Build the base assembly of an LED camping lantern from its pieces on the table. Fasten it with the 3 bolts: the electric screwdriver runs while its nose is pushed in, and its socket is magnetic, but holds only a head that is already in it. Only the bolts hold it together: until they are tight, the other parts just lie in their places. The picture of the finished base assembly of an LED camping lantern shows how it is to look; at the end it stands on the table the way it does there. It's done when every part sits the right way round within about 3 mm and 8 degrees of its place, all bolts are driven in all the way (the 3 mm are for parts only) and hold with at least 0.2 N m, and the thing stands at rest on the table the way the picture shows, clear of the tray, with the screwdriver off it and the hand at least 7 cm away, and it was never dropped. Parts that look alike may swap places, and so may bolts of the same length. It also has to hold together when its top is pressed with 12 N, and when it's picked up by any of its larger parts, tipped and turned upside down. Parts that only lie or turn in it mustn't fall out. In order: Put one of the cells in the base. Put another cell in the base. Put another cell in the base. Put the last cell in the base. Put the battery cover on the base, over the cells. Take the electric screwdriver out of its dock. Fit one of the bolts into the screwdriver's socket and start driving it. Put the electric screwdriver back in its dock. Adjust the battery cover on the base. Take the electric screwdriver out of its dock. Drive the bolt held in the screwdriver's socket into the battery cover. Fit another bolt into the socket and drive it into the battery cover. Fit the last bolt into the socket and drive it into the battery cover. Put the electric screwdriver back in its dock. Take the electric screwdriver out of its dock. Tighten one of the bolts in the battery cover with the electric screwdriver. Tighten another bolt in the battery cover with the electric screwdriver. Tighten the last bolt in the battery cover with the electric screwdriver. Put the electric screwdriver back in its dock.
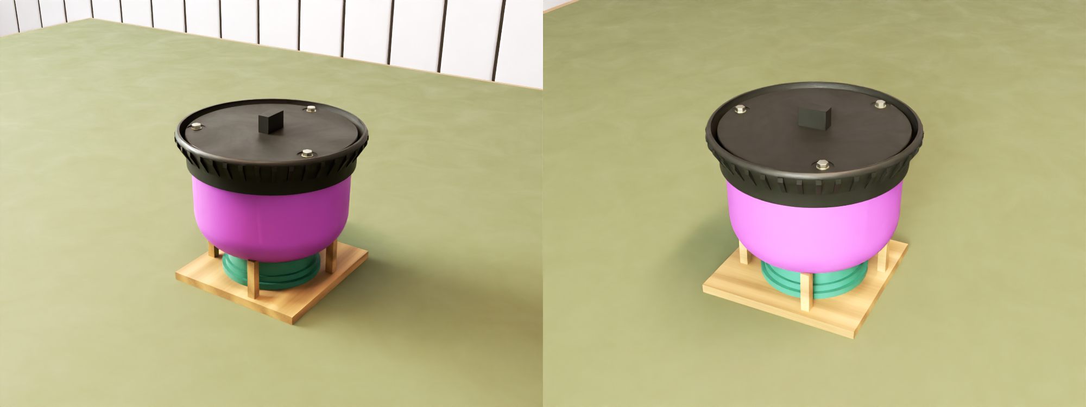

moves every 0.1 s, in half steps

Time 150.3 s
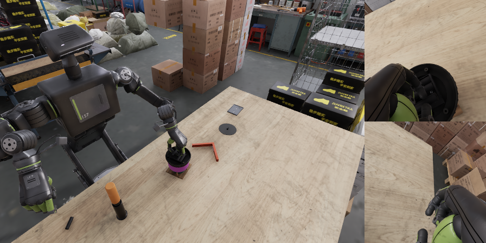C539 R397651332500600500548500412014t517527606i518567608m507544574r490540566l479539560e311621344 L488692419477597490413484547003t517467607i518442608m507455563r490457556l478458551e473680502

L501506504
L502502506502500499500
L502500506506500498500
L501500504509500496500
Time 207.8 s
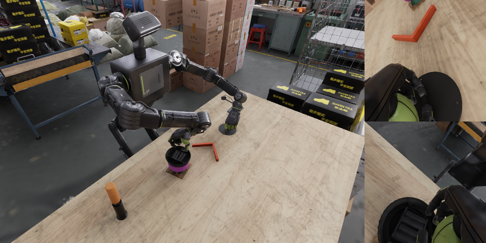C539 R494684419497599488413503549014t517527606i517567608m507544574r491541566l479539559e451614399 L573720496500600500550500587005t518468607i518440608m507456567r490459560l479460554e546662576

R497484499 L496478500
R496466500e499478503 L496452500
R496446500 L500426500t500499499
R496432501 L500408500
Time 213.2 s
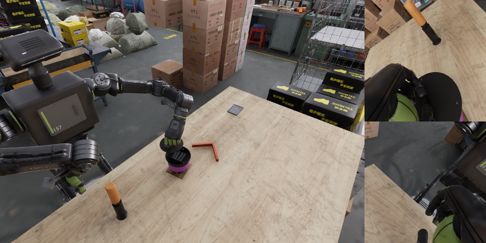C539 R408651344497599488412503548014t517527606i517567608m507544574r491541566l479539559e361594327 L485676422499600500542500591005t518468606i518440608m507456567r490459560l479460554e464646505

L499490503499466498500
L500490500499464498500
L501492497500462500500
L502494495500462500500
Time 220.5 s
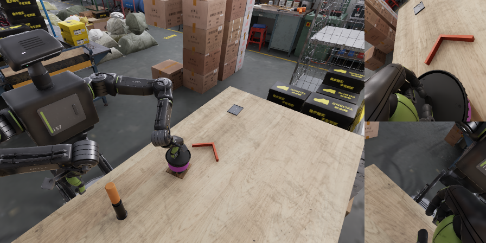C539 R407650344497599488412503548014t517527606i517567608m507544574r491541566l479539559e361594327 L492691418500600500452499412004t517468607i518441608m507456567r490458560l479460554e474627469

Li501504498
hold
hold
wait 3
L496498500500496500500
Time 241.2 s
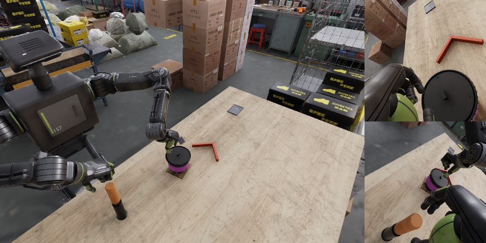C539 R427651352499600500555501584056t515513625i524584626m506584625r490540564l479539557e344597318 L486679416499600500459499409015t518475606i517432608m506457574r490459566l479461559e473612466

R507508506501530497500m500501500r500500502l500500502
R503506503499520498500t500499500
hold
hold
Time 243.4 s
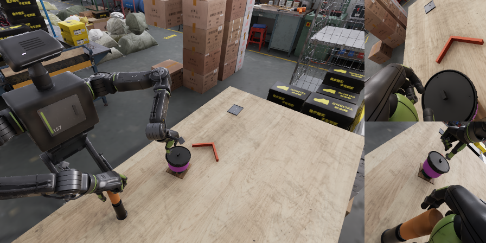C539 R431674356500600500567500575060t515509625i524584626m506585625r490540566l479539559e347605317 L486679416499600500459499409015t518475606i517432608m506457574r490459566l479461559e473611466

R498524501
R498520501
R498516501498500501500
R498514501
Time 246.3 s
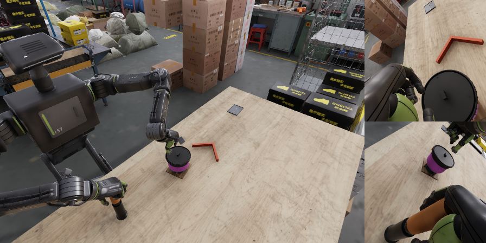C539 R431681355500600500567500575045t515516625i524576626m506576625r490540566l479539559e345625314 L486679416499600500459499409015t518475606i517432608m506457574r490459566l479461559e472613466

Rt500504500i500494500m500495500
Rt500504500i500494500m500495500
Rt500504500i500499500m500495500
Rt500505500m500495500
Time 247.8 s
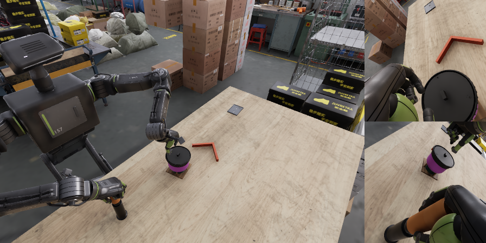C539 R431681355500600500567500575028t515528624i524572625m506569625r490540562l480539556e345625314 L487679416499600500459499409015t518475606i517432608m506457574r490459566l479461559e472613466

Rr500500497l500500498
R496504500r500500497l500500498
Rl500501498
Rr500501498l500501498
hold
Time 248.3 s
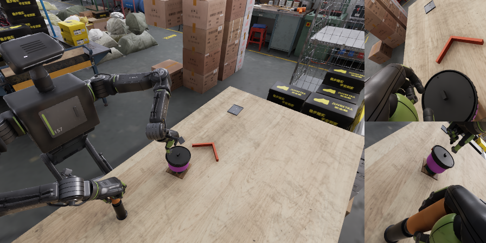C539 R431681355500600500567500575028t515528624i524572626m506569625r490540558l479540552e345625314 L487679416499600500459499409015t518475606i517432608m506457574r490459566l479461559e472613466

Rr500501498l500501499
Rr499501499l500501499e504688528
Rt502520494 Le499500498
Rm500492497r500501499l500501499e499636526
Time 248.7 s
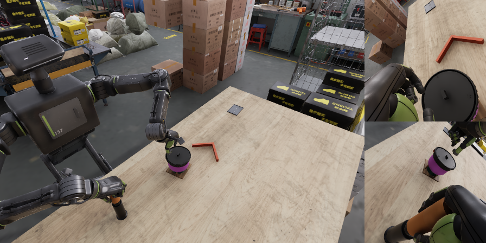C539 R431681355500600500565500576028t514527624i524570626m506568625r490541557l478541551e346641316 L486679416499600500459499409015t518475606i517432608m506457574r490459566l479461559e472614466

R495504491m500491497r500502499 L500494500
Rt502520494i498488497m500489496
hold
hold
hold
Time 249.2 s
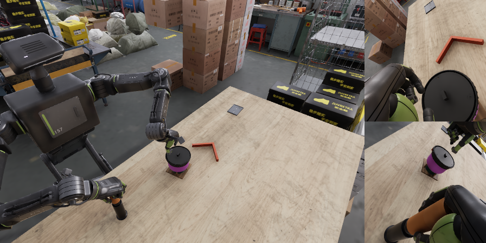C539 R431681355500600500566500575028t515527624i524571626m506569625r490543556l478542551e346648318 L487679416499600500459499409015t518475606i517432608m506457574r490459566l479461559e472613466

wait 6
Rt502519494
hold
hold
hold
hold
R495498498
R495486498
R495474498
R496460500
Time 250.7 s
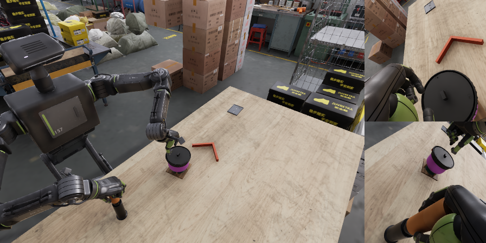C539 R431679355499600500566501575028t515527624i524571626m506569625r490543556l478542551e346647318 L487679416499600500459499409015t518475606i517432608m506457574r490459566l479461559e472613466

R496448501
R496438501
R497428499
R496424500
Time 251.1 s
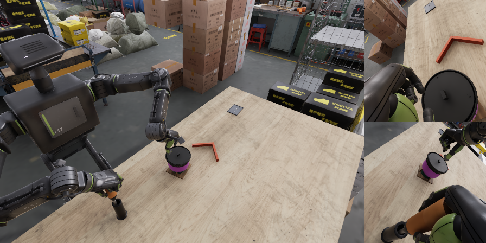C539 R430667354500600499566501575028t515527624i524571625m506568625r490543556l478542551e348642317 L486679416499600500459499409015t518475606i517432608m506457574r490459566l479461559e472613466

R496422501
R501420502
R503428501
R501444502e513466501
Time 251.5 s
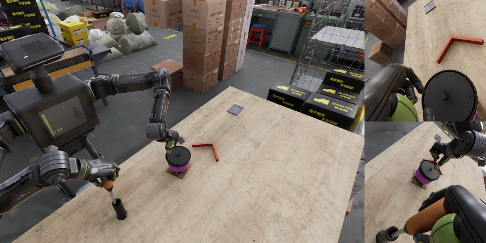C539 R431651354500600499566501575028t515527624i524571625m506568625r490543556l478542551e351634317 L486679416499600500459499409015t518475606i517432608m506457574r490459566l479461559e472613466

R499464503
R496480501
hold
hold
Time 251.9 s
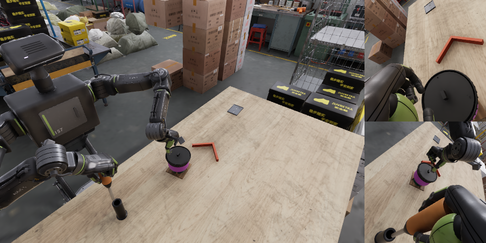C539 R431647354499600499566501575028t515527624i524571625m506568625r490543556l478542551e352631317 L486679416499600500459499409015t518475606i517432608m506457574r490459566l479461559e472613466

hold
hold
R499490503
R499476503
R499466503
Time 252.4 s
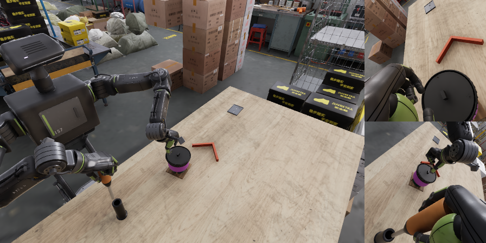C539 R431644355499600499566501575028t515527624i524571625m506568625r490543556l478542551e353630317 L486679416499600500459499409015t518475606i517432608m506457574r490459566l479461559e472613466

R499466503
R498474501
Rm500489495
hold
hold
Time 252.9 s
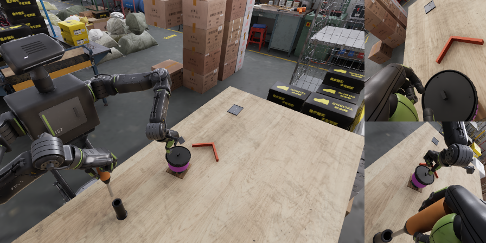C539 R431641355499600499566501575028t515527624i524571625m507568625r490543556l478542551e354627317 L486679416499600500459499409015t518475606i517432608m506457574r490459566l479461559e472613466

Rt501520494
hold
B500502500
B500507500
B500514500
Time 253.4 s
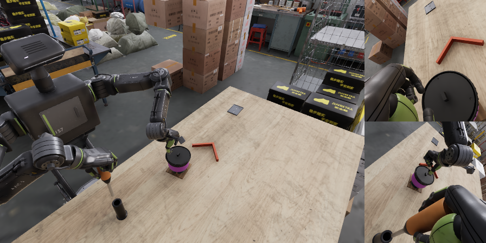C539 R432641355500600500566500575028t515527624i524571625m507568625r490543556l478542551e355627318 L487679417500600500459500409015t518475606i517432608m506457574r490459566l479461559e473613467

B500521500
B500527500
B501532499
B501538499
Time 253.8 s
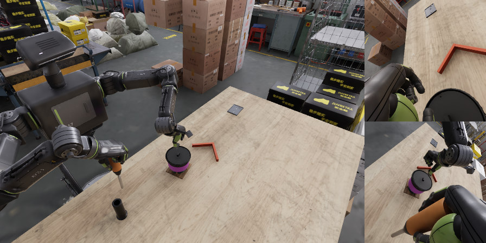C539 R440641365500600499567501575028t515527624i524571625m507568625r490543556l478542551e362627327 L496679427499600500459499409015t518475606i517432608m506457574r490459566l479461559e481613475

B501543500
B500547500
B500551499
B501556499
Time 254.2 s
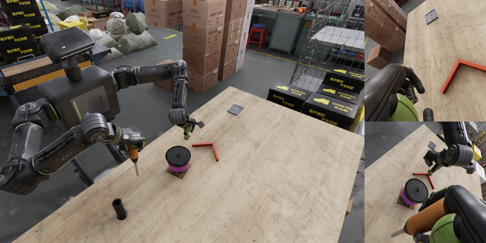C539 R454641381500600500567501574028t515527624i524571625m507568625r490543556l478542551e375627342 L509679442499600500458500409015t518475606i517432608m506457574r490459566l479461559e494613490

B501560499
B501562500
B501564500
B501566499
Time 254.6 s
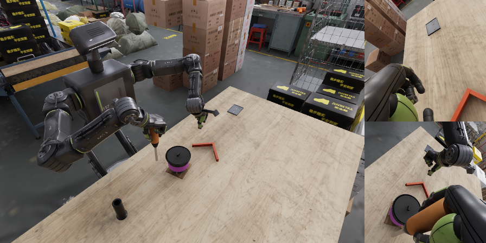C539 R470641398499600499567501574028t515527624i524571625m507568625r490543556l478542551e393627362 L526679460499600500458499409015t518475606i517432608m506457574r490459566l479461559e512613510

B501567499
B501566499
B501567500
B501567499
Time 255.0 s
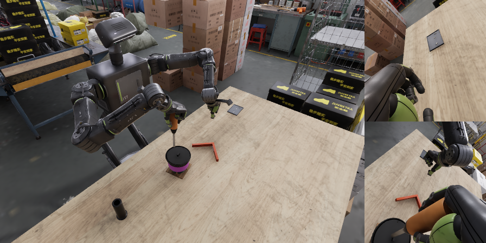C539 R491641423499600499567501574028t515527624i524571625m507568625r490543556l478542551e412627383 L547679484499600500458499409015t518475606i517432608m506457574r490459566l479461559e531613531

B501564499
B501563499
B501560500
B501557499
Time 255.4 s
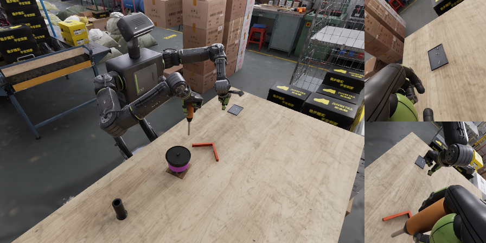C539 R510641443499600499567501574028t515527624i524571625m507568625r490543556l478542551e430627404 L566679504499600500458499409015t518475606i517432608m506457574r490459566l479461559e550613551

B500553499
B500549499
B501545500
B501539500
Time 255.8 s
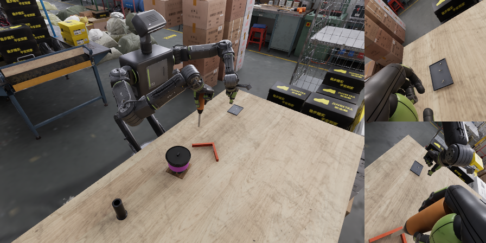C539 R523641458499600499567501574028t515527624i524571625m507568625r490543556l478542551e444627420 L579679519499600500458499409015t518475606i517432608m506457574r490459566l479461559e564613567

B501534500
B500528500
B500522500
B500516499
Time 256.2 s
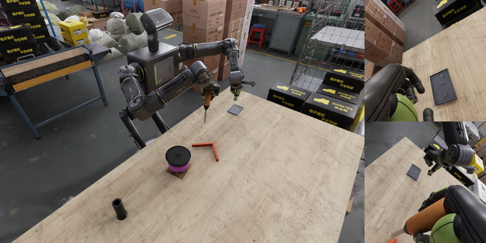C539 R531641466499600499567501574028t515527624i524571625m507568625r490543556l478542551e452627429 L587679527499600500458499409015t518475606i517432608m506457574r490459566l479461559e573613576

B500510499
hold
hold
hold
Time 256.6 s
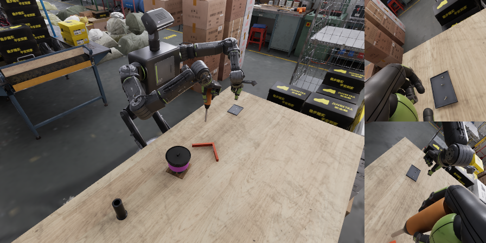C539 R531641467499600499567501574028t515527624i524571625m507568625r490543556l478542551e454627431 L588679528499600500458499409015t518475606i517432608m506457574r490459566l479461559e574613578

hold
hold
hold
hold
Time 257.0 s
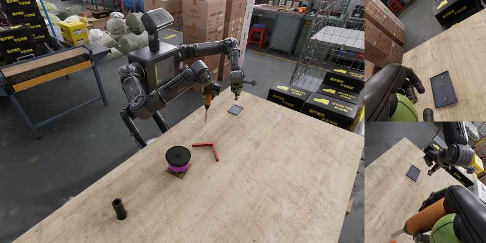C539 R532641467499600499567501574028t515527624i524571625m507568625r490543556l478542551e454627431 L588679528499600500458499409015t518475606i517432608m506457574r490459566l479461559e574613578

hold
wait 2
Rt500519494
hold
hold
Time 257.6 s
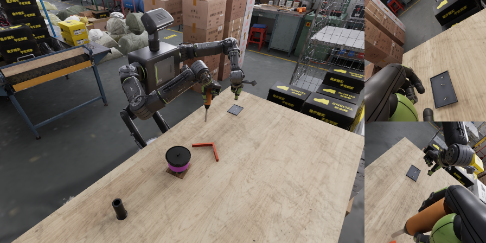C539 R532641467499600499567501574028t514526624i524570625m507568625r490543556l478542551e454627431 L588679528499600500458499409015t518475606i517432608m506457574r490459566l479461559e574613578

Ri499489497
R494494496 L499496503500504500500t500495500i500505500
R483492483500502500500t502520494m499489495 L500490506500516500500e496482508
R468488467500506500500 L502484510500526500500i500505500e496470517
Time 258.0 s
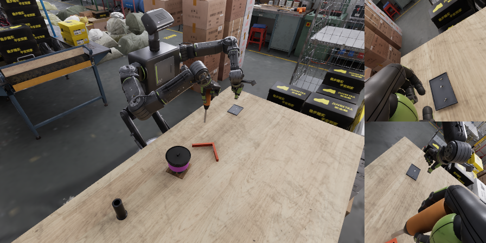C539 R530640464499600499568501573028t514526624i525570625m506568625r490543556l478542551e453628430 L588678529499600500450499413010t518471606i517435608m506457574r490459566l479461559e574611579

R454488451500508500500 L505484513500532500500t500498500i501506500
R442492436500510500500t503520495 L506490517500536500500
R434498427500512500500 L506496521500536500500t500498500
R432496421500512500500 L506498521499536498500t500497500
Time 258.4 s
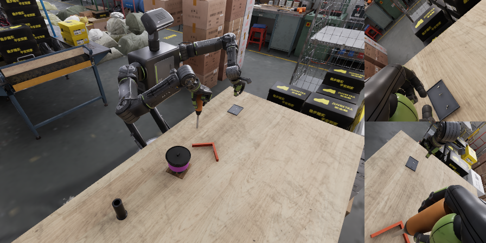C539 R517640450500600499574501567028t514526624i525570625m506568625r490543556l478542551e440629427 L590677533499600500430499429005t518468606i518440608m506457574r490459566l479461559e574608587

R435496424500512500500 L508502521499536498500t500497500e498496541
R438498425500512500500 L508506521500536500500t500500499i500502499
R440500426500512500500 L507508519500536500500t500498498i500504497m500500498r500500498l500500498
R442506426501512502500t503520494i497489497 L506510517500536500500t500499500i499500500m501500500r500500501l500501500
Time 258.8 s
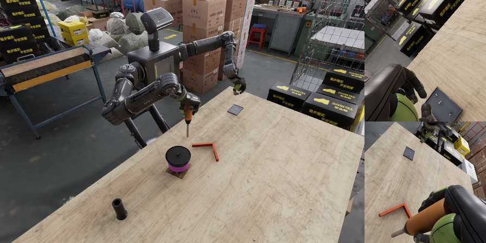C539 R504640433500600500580500560028t514526624i525570625m506568625r490543556l478542551e425630425 L592679536499600500413500451001t518466605i519442607m506457573r490459565l479461558e573608596

R444506429500510500500m500489496 L506510517500536500500i500499501l500500501
R448508441500508500500 L504512518500536500500m500500501l500500501
R460510455500508500500e465498503 L504510518500536500500i500499500
R477506472 L506508517497536499500
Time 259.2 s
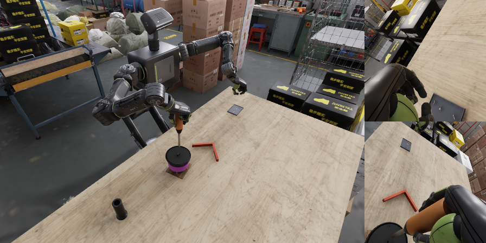C539 R494643421500600500583500555028t515526624i524570625m506567625r490543556l478542551e415631426 L593681539499600500403500477002t517465606i518441608m506457574r490459566l479461560e572611606

R489500489498502501500 L509510518497536499500
Rt501520494 L507514519500536500500
L507514519500536500500
L504514518500536500500
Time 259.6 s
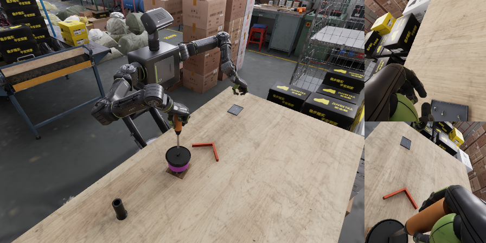C539 R494643420500600500584500555028t515526624i524570625m506568625r490543556l478542551e413631426 L595684543500600500400500504002t517465606i518440608m506457574r490459566l479461559e569615617

L505512519500536500500
L507512519498536501500
L506512517497536499500
L506514517499536498500e476528543
